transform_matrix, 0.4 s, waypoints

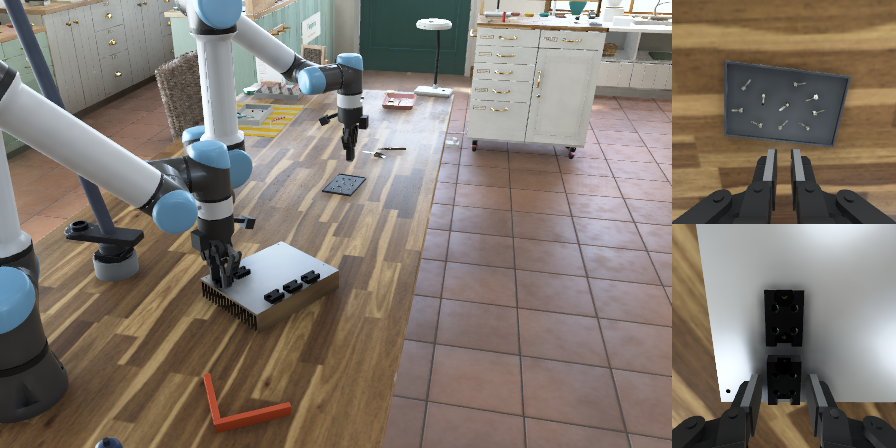R 303 -69 74, -1 0 -100, 86 -52 0, 36. L 446 630 113, 2 0 -100, 3 100 0, 11. Camera 802 -1122 781, -20 87 -46, 97 22 0
right matrix: 0.516 0.857 -0.006 0.303 0.857 -0.516 -0.005 -0.069 -0.007 -0.003 -1.000 0.074; gripper: 0.036
left matrix: -0.999 0.034 0.016 0.446 0.034 0.999 0.002 0.630 -0.016 0.002 -1.000 0.113; gripper: 0.011

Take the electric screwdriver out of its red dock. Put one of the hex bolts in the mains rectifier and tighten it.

right matrix: 0.524 0.852 -0.004 0.303 0.852 -0.524 -0.003 -0.075 -0.005 -0.002 -1.000 0.098
left matrix: -0.989 0.138 0.045 0.428 0.138 0.990 -0.006 0.611 -0.045 0.001 -0.999 0.071
